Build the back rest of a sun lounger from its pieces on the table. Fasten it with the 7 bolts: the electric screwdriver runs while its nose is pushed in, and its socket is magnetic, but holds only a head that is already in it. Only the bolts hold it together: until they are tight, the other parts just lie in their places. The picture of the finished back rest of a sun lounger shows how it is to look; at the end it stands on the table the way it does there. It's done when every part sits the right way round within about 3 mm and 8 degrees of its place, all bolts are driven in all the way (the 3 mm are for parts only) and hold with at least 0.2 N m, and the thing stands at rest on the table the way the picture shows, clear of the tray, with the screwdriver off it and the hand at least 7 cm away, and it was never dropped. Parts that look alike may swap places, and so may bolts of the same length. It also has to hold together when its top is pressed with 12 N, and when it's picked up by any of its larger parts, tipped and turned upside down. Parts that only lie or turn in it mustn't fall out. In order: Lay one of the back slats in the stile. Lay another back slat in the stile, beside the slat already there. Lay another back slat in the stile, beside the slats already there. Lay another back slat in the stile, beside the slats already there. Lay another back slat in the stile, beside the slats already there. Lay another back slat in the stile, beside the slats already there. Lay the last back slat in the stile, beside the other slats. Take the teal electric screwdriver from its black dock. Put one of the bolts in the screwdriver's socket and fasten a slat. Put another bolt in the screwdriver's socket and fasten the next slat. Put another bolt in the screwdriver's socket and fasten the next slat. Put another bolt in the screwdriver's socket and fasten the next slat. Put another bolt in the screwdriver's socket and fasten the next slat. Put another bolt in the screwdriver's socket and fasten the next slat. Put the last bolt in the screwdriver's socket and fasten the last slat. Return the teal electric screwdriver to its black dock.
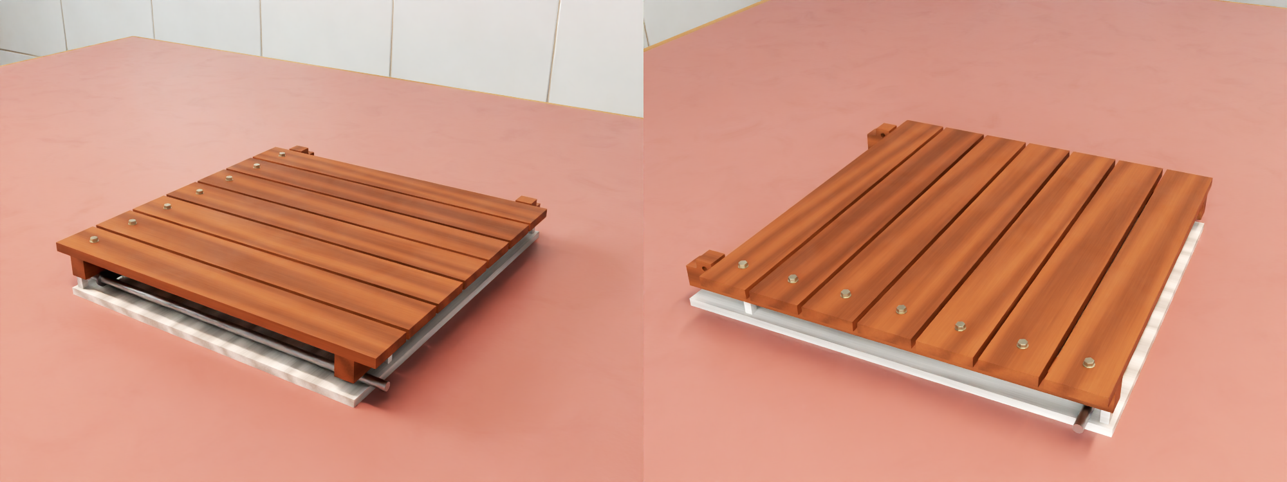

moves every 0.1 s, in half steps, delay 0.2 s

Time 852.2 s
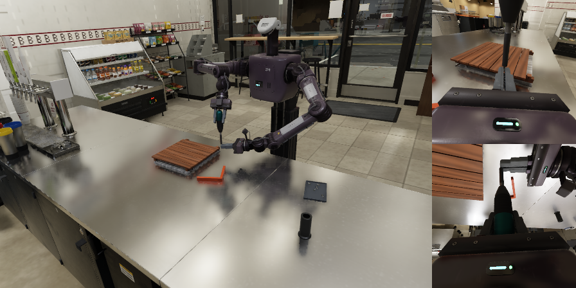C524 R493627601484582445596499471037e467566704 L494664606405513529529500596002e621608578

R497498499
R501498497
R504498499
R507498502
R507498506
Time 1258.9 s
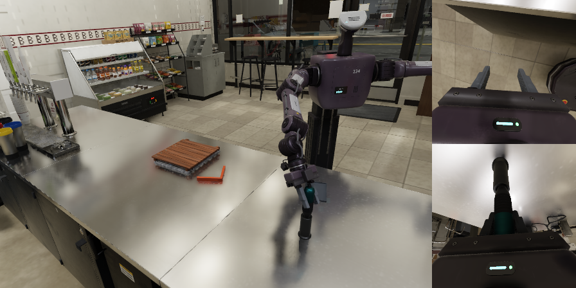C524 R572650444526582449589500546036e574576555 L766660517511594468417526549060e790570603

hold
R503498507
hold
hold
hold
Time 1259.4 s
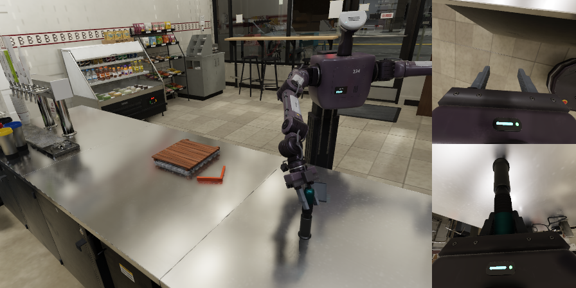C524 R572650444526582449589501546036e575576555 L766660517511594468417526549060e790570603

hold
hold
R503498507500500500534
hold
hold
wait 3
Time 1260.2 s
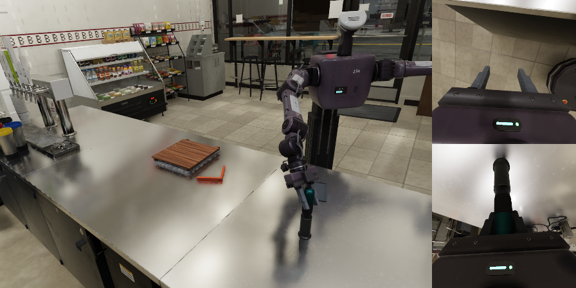C524 R572650444526582449589501546047e575576555 L766660517511594468417526549060e790570603

hold
hold
hold
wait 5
R498494507
R496488512
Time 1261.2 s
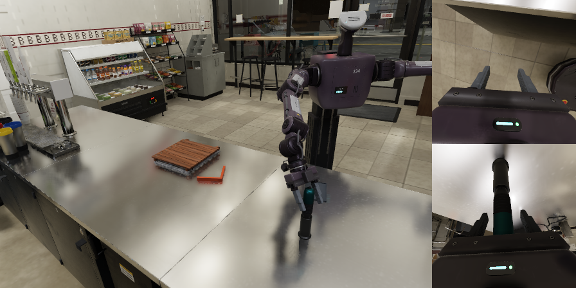C524 R572650444526582449589501546070e575576555 L767660517511594468417526549060e790570603

R492476518
R489460528
R484446536
R479432545
R479430545e458452536
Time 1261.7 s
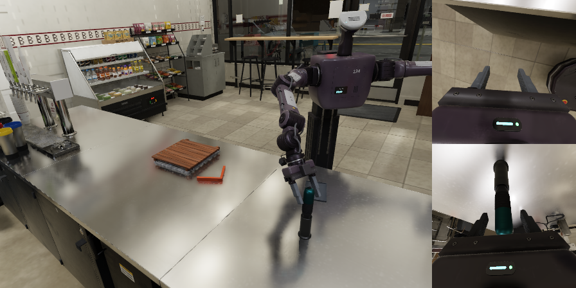C524 R569640450525582449589501546070e565568561 L766660517511594468417526549060e790570603

R482436541
R485448534
R490464523
R495476515
R497490510
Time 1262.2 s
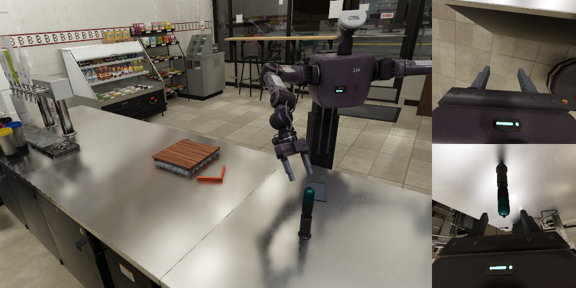C524 R565627459526582449589501546070e555559571 L766660517511594468417526549060e790569603

R500496504
hold
hold
hold
hold
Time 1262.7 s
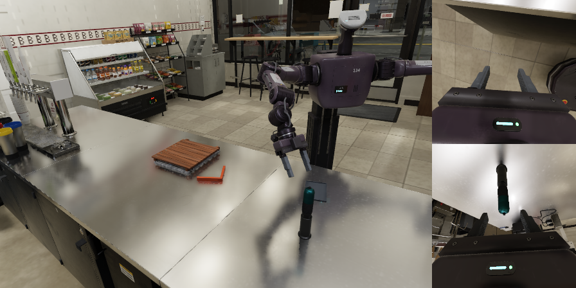C524 R565626459526582449589501546070e554558572 L766660517511594468417526549060e790569603

hold
hold
hold
hold
hold
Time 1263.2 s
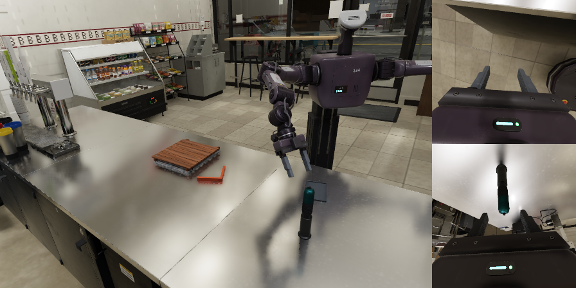C524 R565626459526582449589501546070e554558572 L766660517511594468417526549060e790569603

done
